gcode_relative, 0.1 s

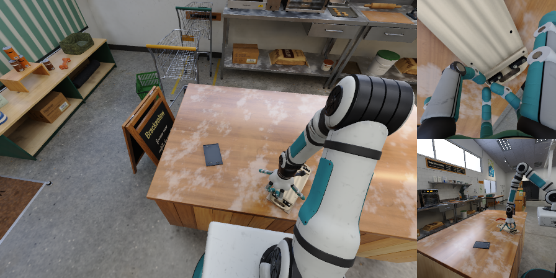R 422 -78 44, -5 -6 -100, -83 55 1, 16, tips 0 -16 132, 112 -37 130, 9 13 133, -9 13 133, -113 -37 129. Base. Camera 17 198 900, 61 9 -78, 15 -99 0

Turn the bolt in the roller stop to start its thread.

G91 G1 X0.7 Y0.2 Z-4.1 A0.2 B0.2 C3.8 S15.8
